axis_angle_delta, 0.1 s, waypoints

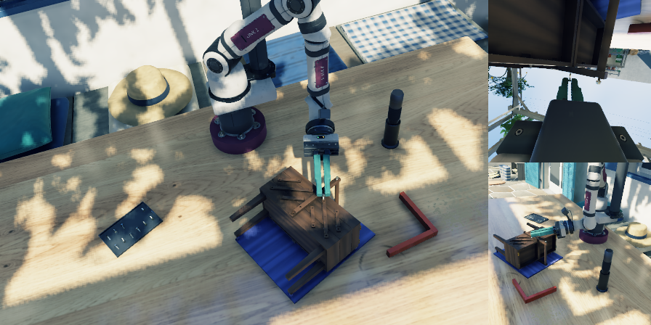R 400 124 151, 93 -30 -22, 30 95 -2, 6. Camera 971 -83 947, -67 5 -74, 24 96 -14

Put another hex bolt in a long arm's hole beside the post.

position: 0.0 0.0 -0.4; rotation: -0.12 0.18 0.98 0.1; gripper: 0.0
